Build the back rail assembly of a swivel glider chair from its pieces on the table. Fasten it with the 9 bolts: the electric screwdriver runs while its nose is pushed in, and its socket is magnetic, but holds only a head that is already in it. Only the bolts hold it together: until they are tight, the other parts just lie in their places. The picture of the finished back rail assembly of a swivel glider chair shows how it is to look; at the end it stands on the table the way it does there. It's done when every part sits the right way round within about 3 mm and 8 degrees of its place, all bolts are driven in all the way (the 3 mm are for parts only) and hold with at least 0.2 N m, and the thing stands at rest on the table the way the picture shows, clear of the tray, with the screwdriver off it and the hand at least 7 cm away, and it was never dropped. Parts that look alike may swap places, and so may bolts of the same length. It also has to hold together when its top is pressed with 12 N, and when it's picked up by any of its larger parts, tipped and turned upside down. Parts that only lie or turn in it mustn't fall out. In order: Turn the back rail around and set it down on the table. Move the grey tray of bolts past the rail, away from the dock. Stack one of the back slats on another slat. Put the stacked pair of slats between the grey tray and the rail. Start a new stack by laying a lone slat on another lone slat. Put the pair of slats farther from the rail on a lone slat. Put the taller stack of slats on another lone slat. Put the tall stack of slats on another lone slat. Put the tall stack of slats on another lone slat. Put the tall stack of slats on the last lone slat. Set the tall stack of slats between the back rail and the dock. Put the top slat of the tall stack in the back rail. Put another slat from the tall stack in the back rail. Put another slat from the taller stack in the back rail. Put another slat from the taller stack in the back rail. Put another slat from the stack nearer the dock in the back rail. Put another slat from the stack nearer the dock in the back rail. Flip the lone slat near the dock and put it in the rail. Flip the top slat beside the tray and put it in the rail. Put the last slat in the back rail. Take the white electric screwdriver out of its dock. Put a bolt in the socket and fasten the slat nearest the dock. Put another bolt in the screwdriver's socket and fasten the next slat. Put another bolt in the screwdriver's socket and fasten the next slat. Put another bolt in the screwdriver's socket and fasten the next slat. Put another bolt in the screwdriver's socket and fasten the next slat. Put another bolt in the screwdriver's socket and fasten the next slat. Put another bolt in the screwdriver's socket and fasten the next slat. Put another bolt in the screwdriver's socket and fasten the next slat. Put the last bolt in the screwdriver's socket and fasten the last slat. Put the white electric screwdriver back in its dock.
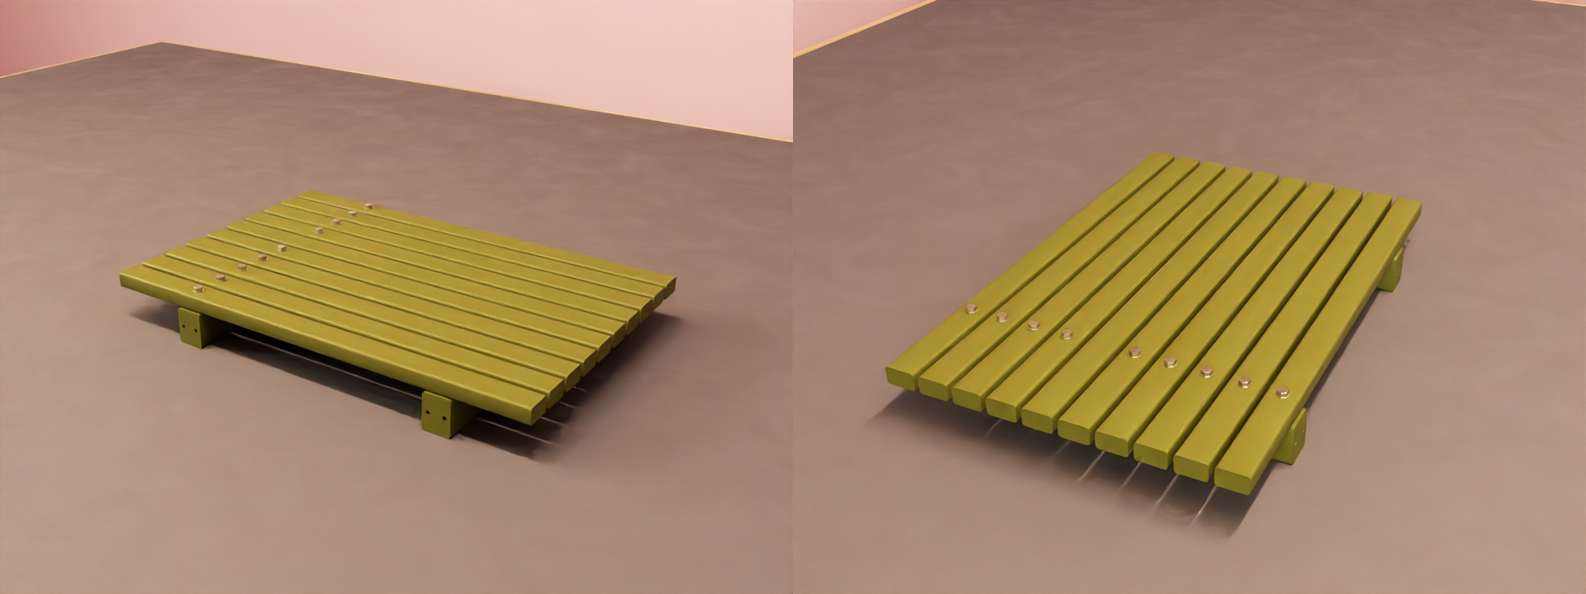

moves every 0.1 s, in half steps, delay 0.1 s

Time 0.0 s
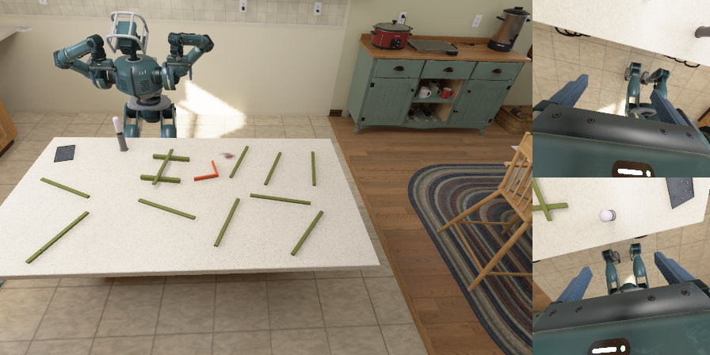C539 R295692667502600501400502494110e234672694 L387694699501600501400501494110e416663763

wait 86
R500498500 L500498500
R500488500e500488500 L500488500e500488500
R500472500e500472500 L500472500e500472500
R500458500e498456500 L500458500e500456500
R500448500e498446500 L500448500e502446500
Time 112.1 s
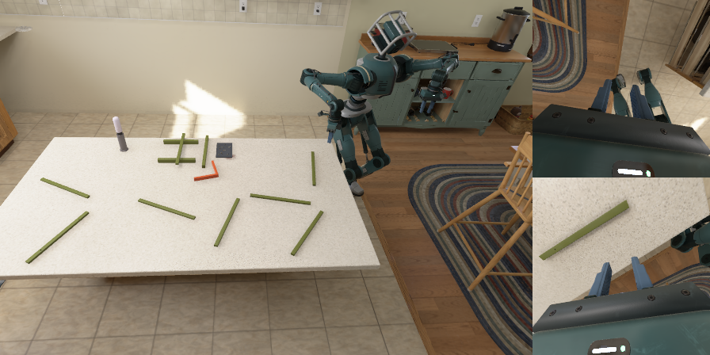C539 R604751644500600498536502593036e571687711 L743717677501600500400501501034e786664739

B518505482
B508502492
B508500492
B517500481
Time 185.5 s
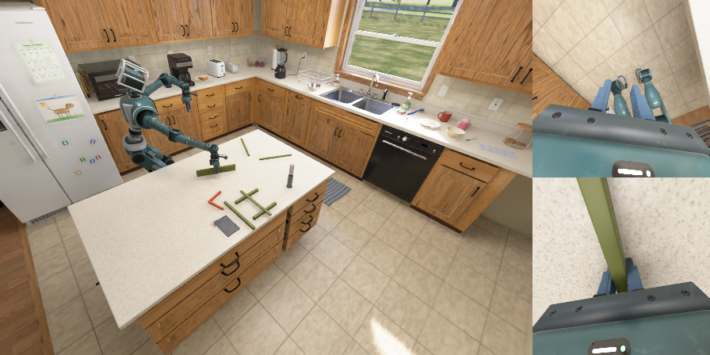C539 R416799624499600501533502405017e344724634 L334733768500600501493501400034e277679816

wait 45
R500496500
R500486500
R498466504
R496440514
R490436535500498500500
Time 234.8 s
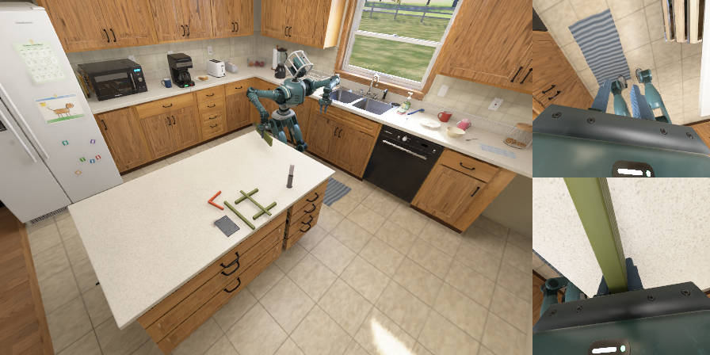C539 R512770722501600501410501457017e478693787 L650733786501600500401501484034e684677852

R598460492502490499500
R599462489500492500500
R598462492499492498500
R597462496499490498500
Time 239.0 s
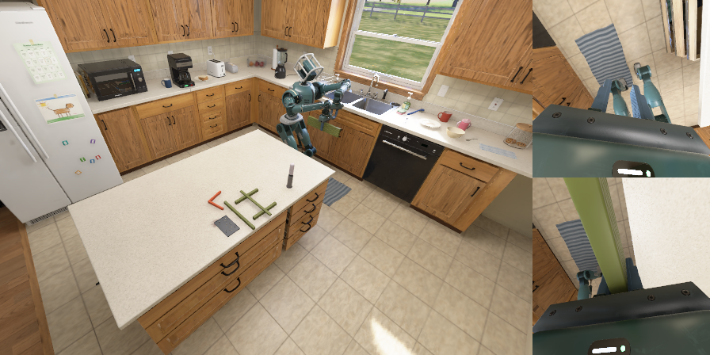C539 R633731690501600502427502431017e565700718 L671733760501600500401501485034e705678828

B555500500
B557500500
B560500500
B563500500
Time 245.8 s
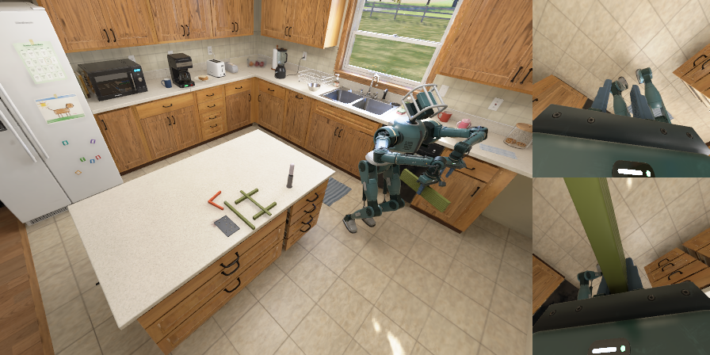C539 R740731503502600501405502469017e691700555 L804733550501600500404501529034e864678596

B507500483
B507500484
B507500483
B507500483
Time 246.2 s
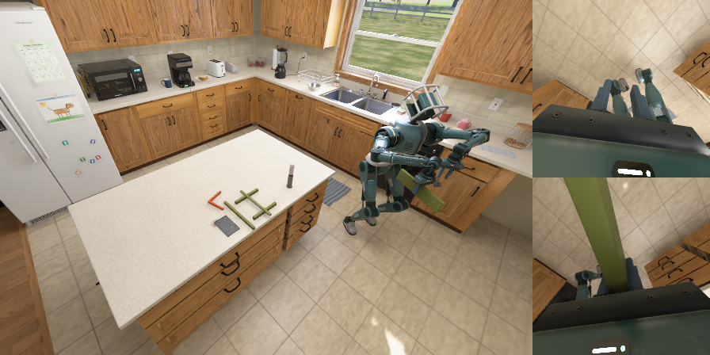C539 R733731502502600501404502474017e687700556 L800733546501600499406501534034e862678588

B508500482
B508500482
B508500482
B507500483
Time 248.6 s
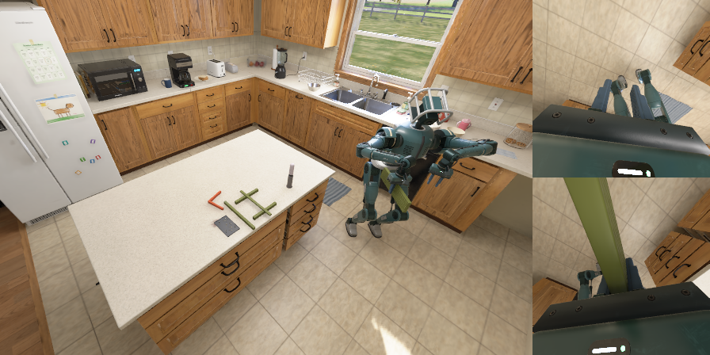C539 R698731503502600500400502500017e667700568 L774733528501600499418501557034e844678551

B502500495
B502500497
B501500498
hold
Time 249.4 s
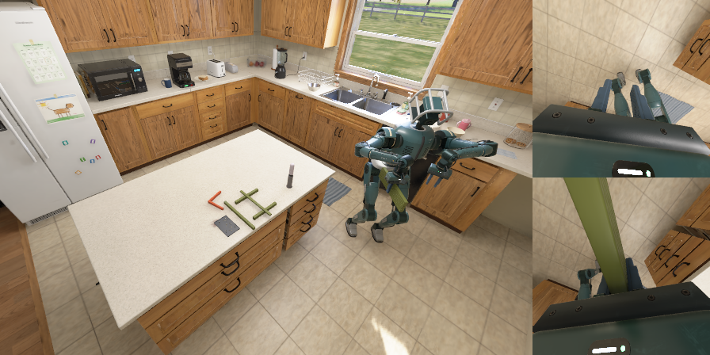C539 R694731504502600500400502503017e665700569 L770733526501600499420501560034e842678548

B524499446
B527498438
B526498438
B524499443
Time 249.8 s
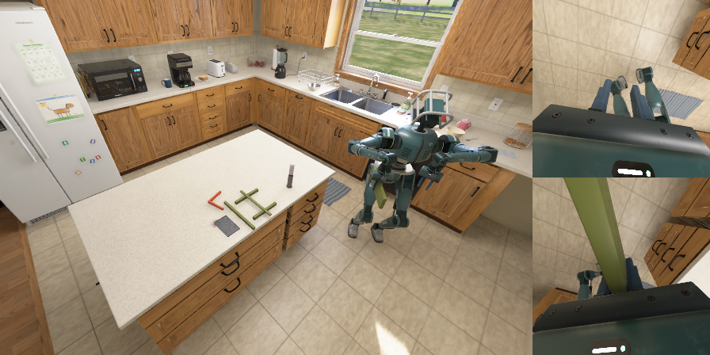C539 R672731510502600500402502520017e656700578 L751733519501600499431501573034e828678530

B519500455
B512500471
B505499488
hold
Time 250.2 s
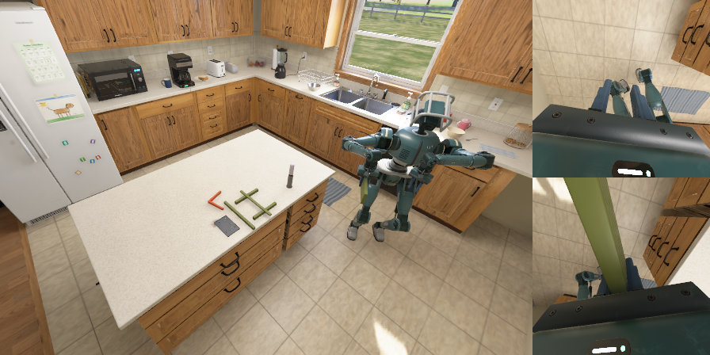C539 R657731516502600500405502532017e649700587 L737733515501600499441501581034e812678516

B500500500
B500501498
B501500496
B502500495
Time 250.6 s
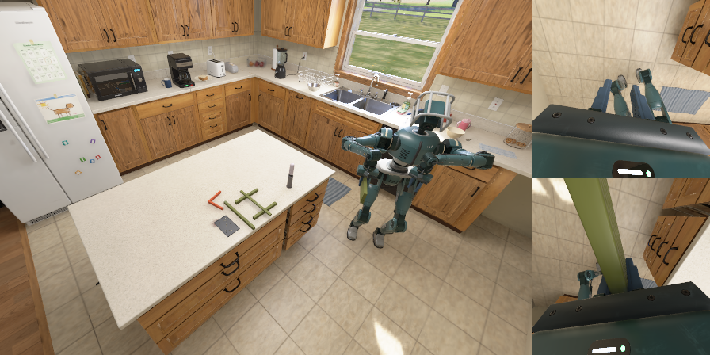C539 R657731516502600500405502532017e649700588 L737733516501600499441501581034e811678515

B503500494
B503500493
B504500493
B504500492
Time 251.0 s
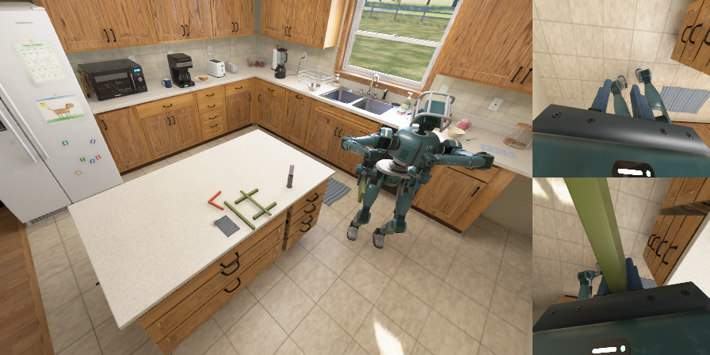C539 R655731518502600500406502534017e648700589 L734733515501600499443501582034e809678514

B504500491
B504500490
B505500489
B505500488
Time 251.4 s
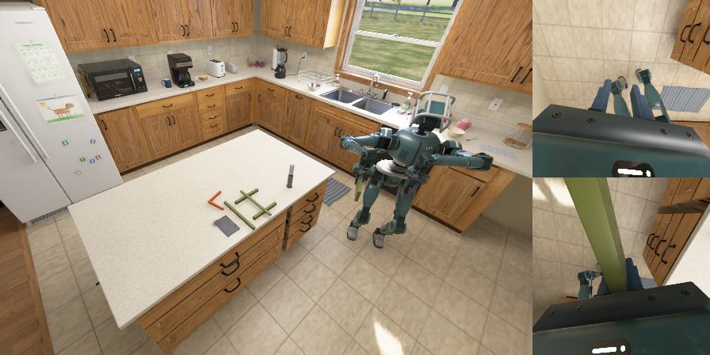C539 R651731520502600499407502537017e647700591 L731733515501600499445501583034e806678511

B505500487
B506500486
B506500486
B506500486
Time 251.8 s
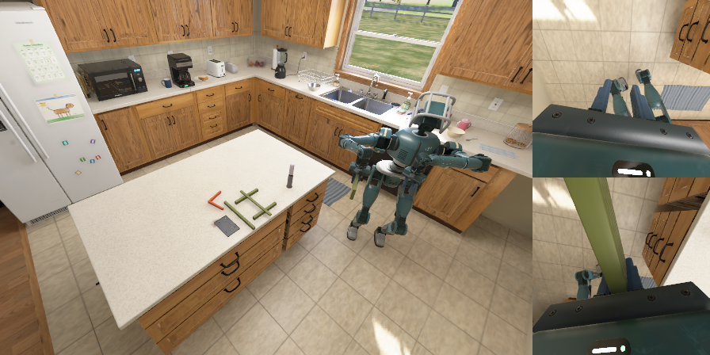C539 R647731523502600499409502541017e645700594 L726733515501600499448501586034e801678508

B506500485
B507500485
B507500484
B507500483
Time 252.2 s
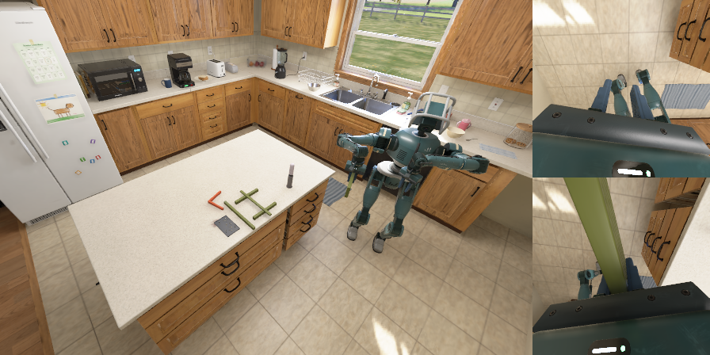C539 R642731526502600499411502545017e643700597 L721733514501600499452501588034e795678504

B507499483
B507499483
B507500483
B508500483
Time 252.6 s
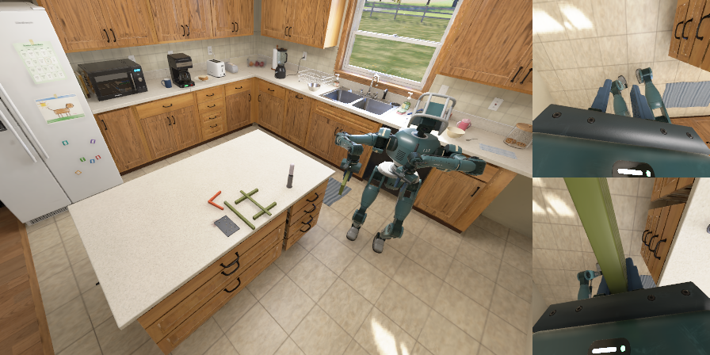C539 R636731530502600499413502549017e641700601 L714733515501600499457501590034e788678500

B508500483
B508500482
B507500482
B507500482
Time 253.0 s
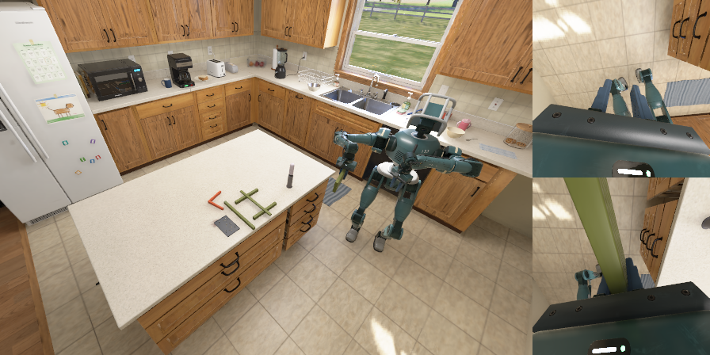C539 R630731535502600499416502554017e640700605 L707733515501600499462501593034e781678497

B507500483
B508500483
B508500483
B507500483
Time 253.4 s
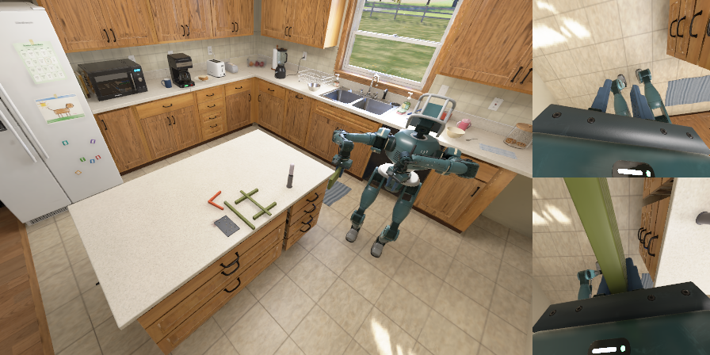C539 R625731540502600499419502558017e638700610 L701733516500600499467501594034e773678494

B507500483
B507500484
B507500485
B506500485
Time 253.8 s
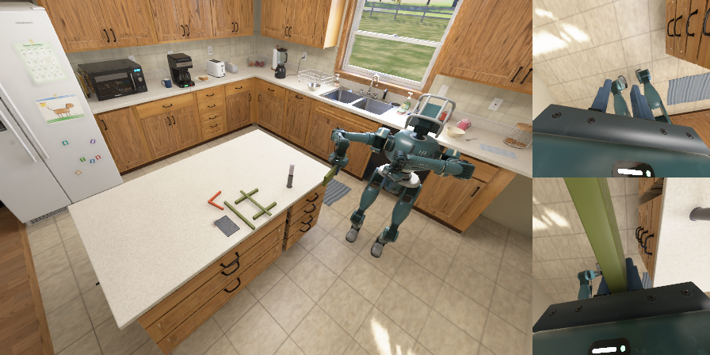C539 R621731544502600499422502562017e637700614 L695733517500600499472501596034e766678491

B506500485
B506500486
B506499487
B505499488
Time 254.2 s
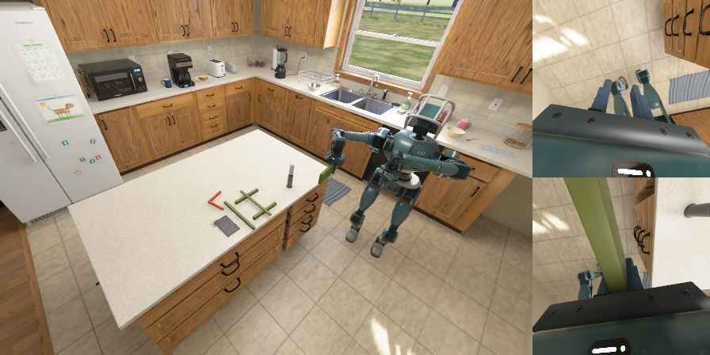C539 R617731549502600499425502566017e637700618 L690733518500600499476501597034e759678489

B505500488
B504500489
B504500490
B504500491
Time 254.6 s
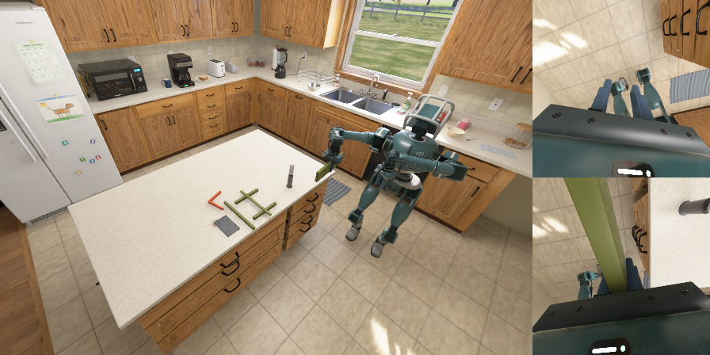C539 R614731553502600499427502568017e636700621 L686733519500600499480501598034e754678488

B504500492
B503500493
B503500494
B502500494
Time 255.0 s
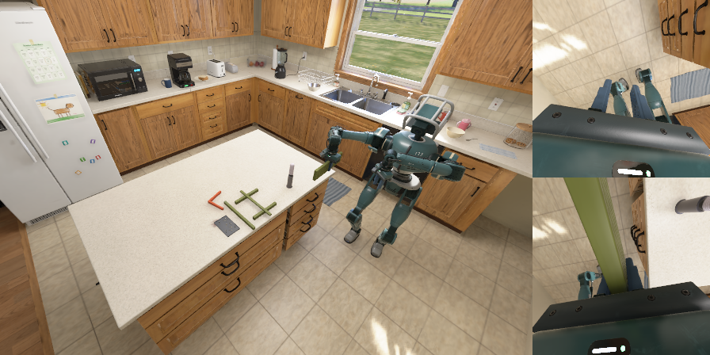C539 R612731555502600499429502570017e636700623 L683733520500600499482501598034e750678487

B502500495
B501500497
B501500498
hold
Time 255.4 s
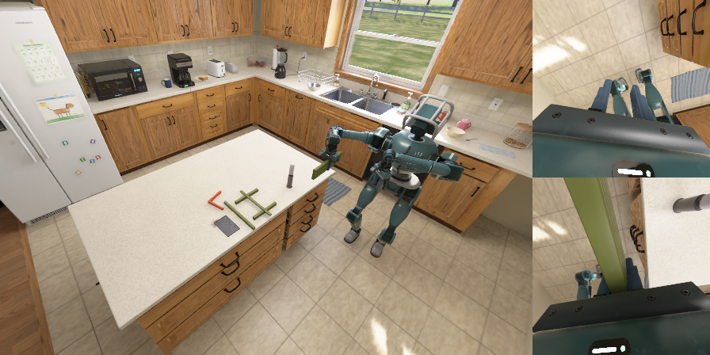C539 R611731557502600499430502571017e635700624 L682733520500600499483501599034e748678486

B501500499
B504500500
B509500500
B514500500
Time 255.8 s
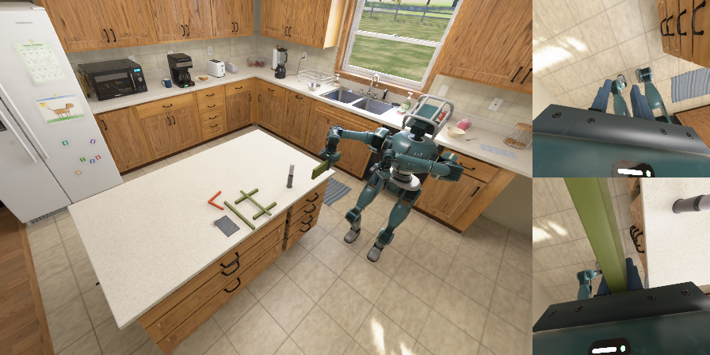C539 R610731556502600499430502571017e635700624 L681733520500600499483501599034e747678486

B520500500
B525500500
B530500500
B534500499
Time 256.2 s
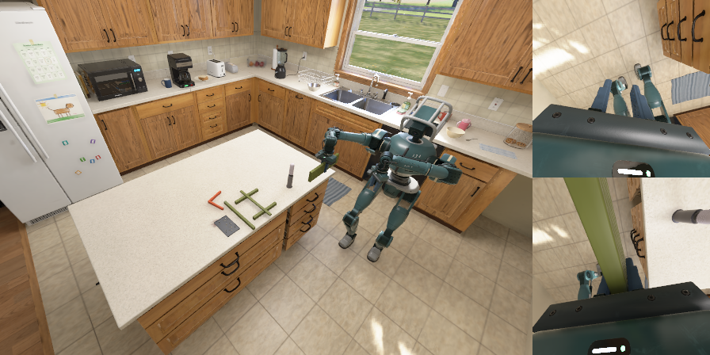C539 R603731549502600499430502571017e629700618 L674733513500600499484501599034e741678480

B539500499
B542500500
B547500500
B551500500
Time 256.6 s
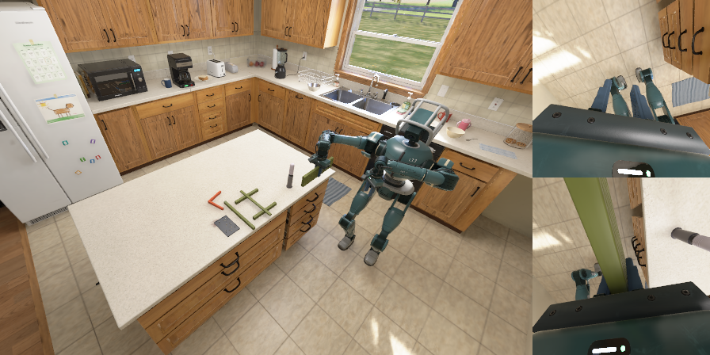C539 R592731539502600499430502571017e617700606 L663733502500600499484501599034e729678468

B556500499
B558500499
B562500499
B564500500
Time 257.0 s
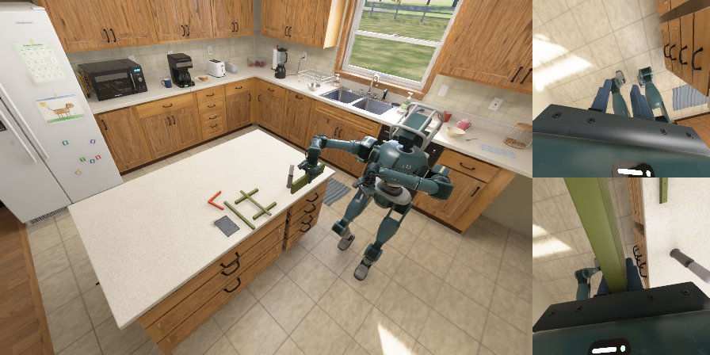C539 R573731520502600499430502572017e600700590 L644733483500600499484501599034e712678451

B566500500
B568500499
B569500499
B571500500
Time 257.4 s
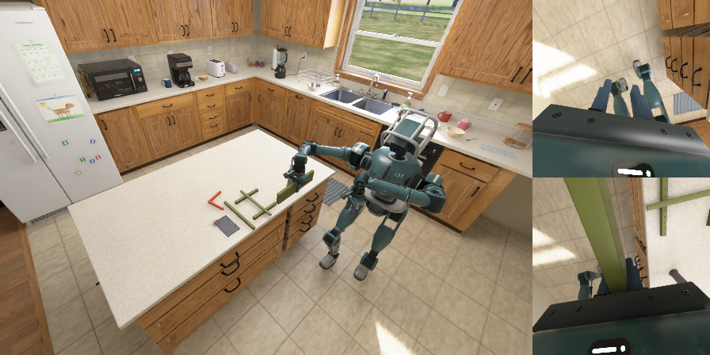C539 R551731499502600499430502572017e579700569 L622733462500600499484501599034e691678431

B573500500
B573500499
B573500499
B574500499
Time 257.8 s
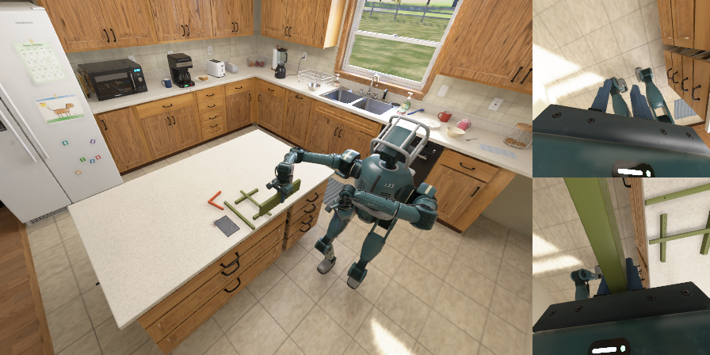C539 R529731477502600499430502572017e557700547 L599733440500600499484501599034e668678408

B573500500
B571500500
B570500499
B569500499
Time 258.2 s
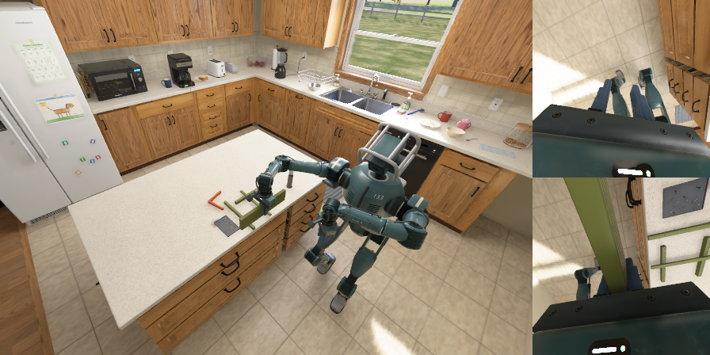C539 R508731457502600499430502572017e534700524 L579733420500600499484501599034e645678386

B566500499
B563500500
B560500500
B557500499
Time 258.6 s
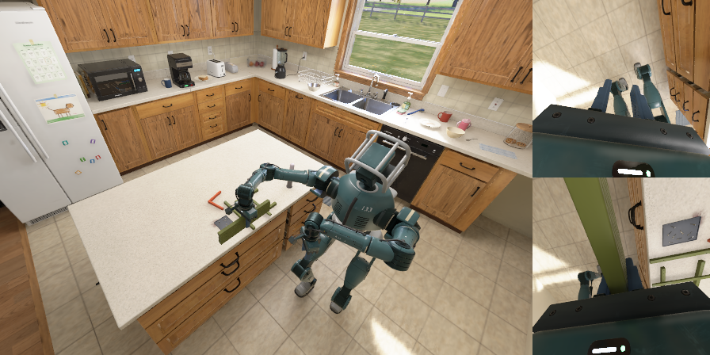C539 R484731434502600499431502572017e512700504 L555733397500600499484501599034e623678365

B555500499
B551500500
B547500500
B543500500
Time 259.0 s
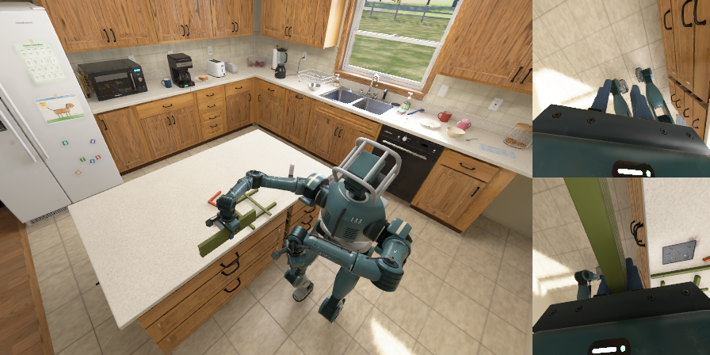C539 R469731419502600499431502572017e495700487 L539733382500600499485501599034e605678347

B539500499
B534500499
B529500500
B525500500
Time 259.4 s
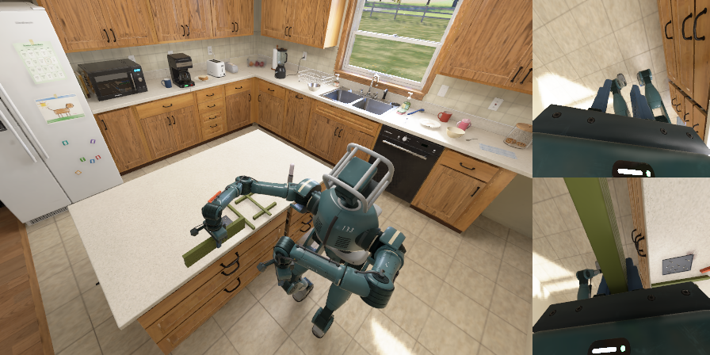C539 R455731406502600499431502572017e482700475 L526733369500600499485501599034e593678335

B520500500
B515500500
B509500500
hold
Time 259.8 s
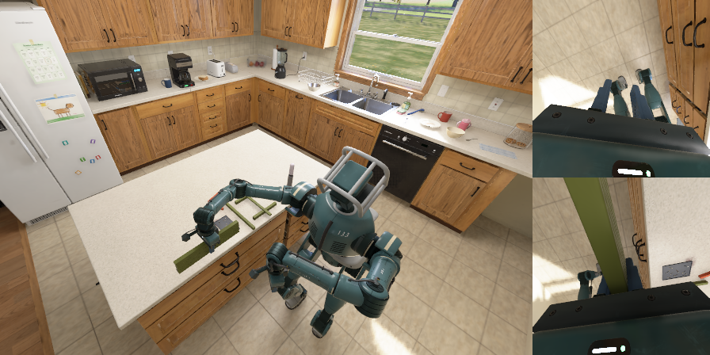C539 R449731401502600499431502572017e476700468 L520733363500600499485501599034e586678329

hold
hold
hold
hold
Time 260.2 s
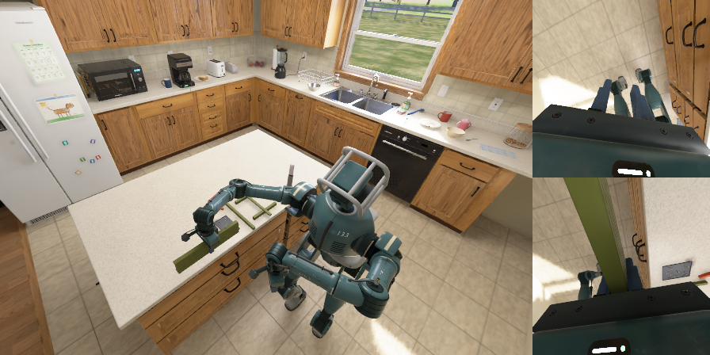C539 R449731401502600499431502572017e475700468 L520733363500600499485501599034e586678328

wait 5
R500498500
hold
hold
B500500498
B500500493
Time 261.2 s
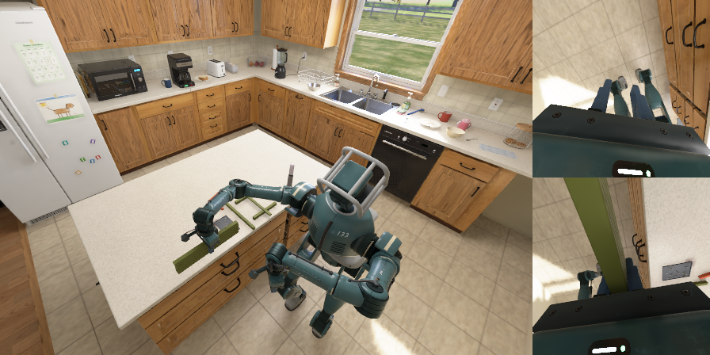C539 R449731401502600499431502572017e475700468 L520733363500600499485501599034e586678328

B500500486
B500500479
B500500472
B500500466
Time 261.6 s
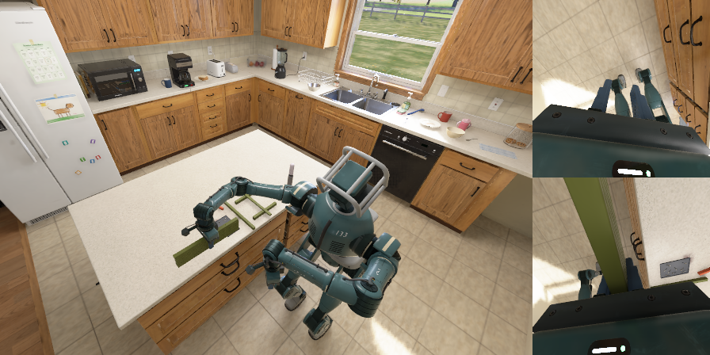C539 R448731408502600499435502576017e476700473 L516733367500600499490501599034e581678329

B500500460
B500500455
B500500449
B500500444
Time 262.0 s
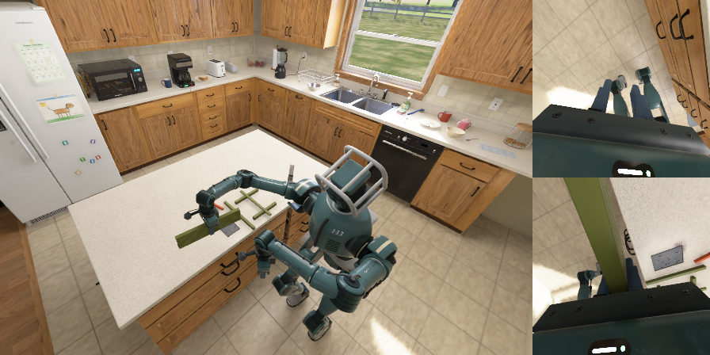C539 R446731428501600498445502583017e482700487 L509733379500600499503501600034e569678332

B500500439
B500500435
B500500431
B500500427
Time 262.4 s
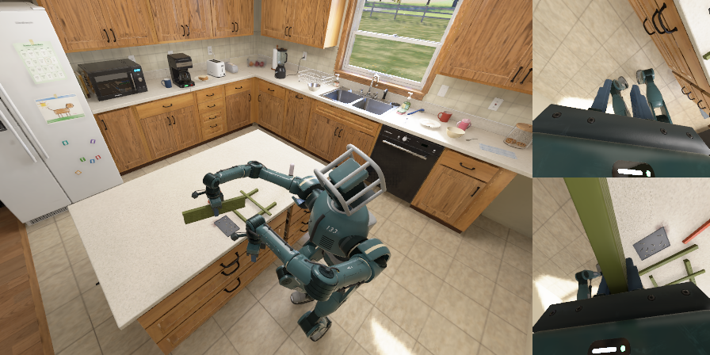C539 R448731458501600498462502592017e494700508 L500733397500600499522501598034e551678340

B500500423
B500500421
B500500421
R502496499 B500500419
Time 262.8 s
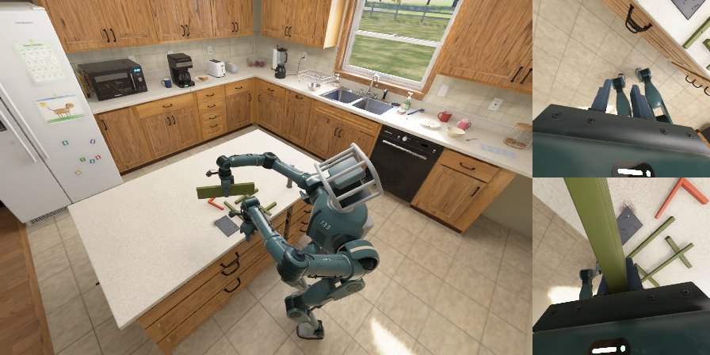C539 R459731493500600498485502599017e515700531 L495733422499600499544501590034e531678354

B500500418
B500500417
B500500419
B500500419
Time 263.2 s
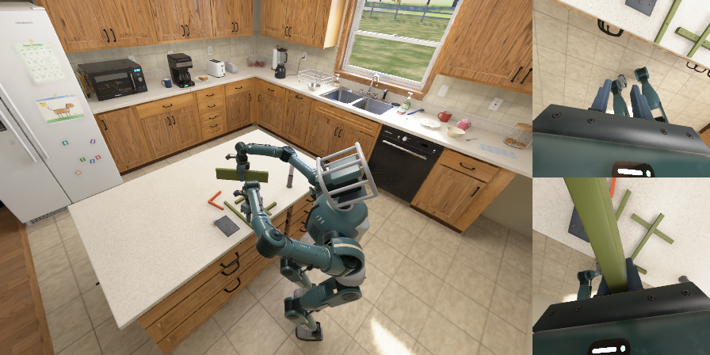C539 R479731528500600498510502599017e543700549 L496733450499600499566501575034e514678374

B500500420
B500500420
B500500424
B500500426
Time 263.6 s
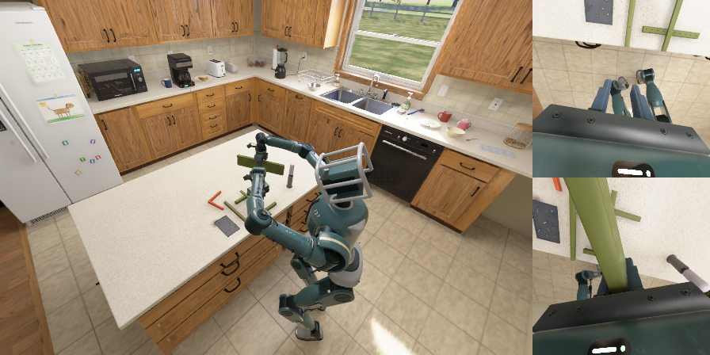C539 R502731552499600498532502595017e574700560 L502733472499600499580501559034e502678397

B500500429
B500500433
B500500438
B500500442
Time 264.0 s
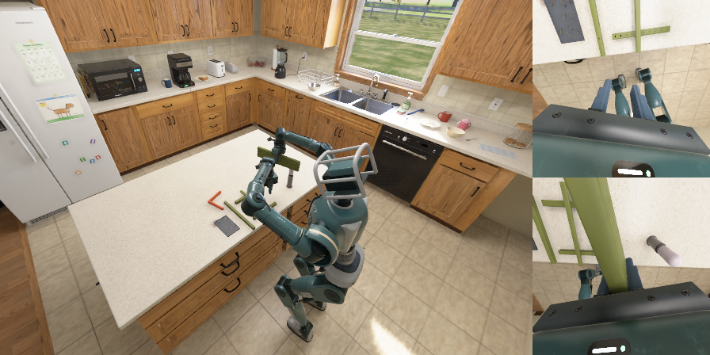C539 R532731571499600498552502585017e603700563 L513733493499600499592501540034e497678420

B500500446
B500500452
B500500457
B500500463
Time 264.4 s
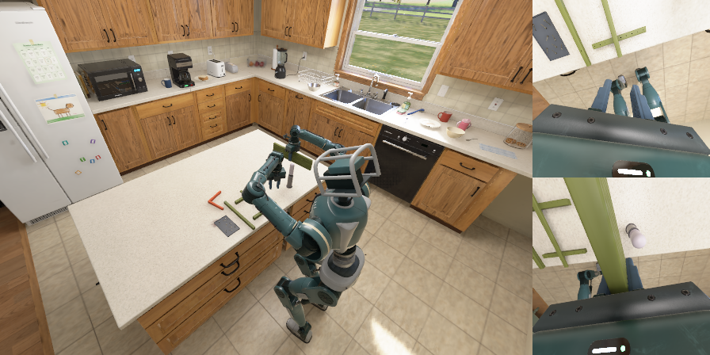C539 R558731581499600498567502575017e625700561 L526733508499600500597502523034e496678438

B500500469
B500500475
B500500482
B500500489
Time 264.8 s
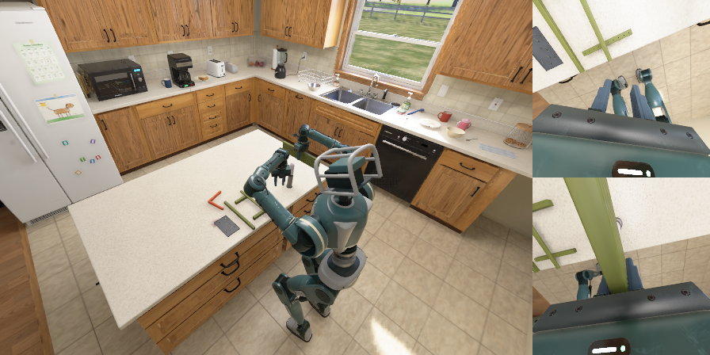C539 R571731584498600498573502568017e637700558 L533733514499600500599501514034e497678448

hold
B508500499
B523500500
B538500500
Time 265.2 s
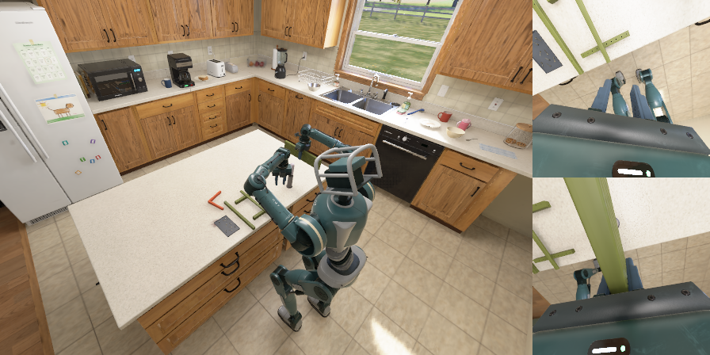C539 R573731585498600499574502567017e639700558 L534733515498600500599502513034e497678451

B545500500
B543500500
B532500500
B516500500
